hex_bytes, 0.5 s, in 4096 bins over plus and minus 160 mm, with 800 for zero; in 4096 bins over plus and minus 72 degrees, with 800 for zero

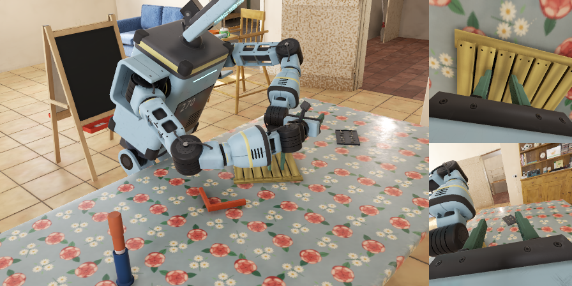R 309 540 1334, 51 1 86, 86 0 -51, 58. L 204 780 1421, 0 100 -1, -100 0 -2, 37. Base. Camera 810, -2 43 90, 100 4 0

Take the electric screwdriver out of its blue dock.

8008008008008008007938097FC643800800800A9D800800800
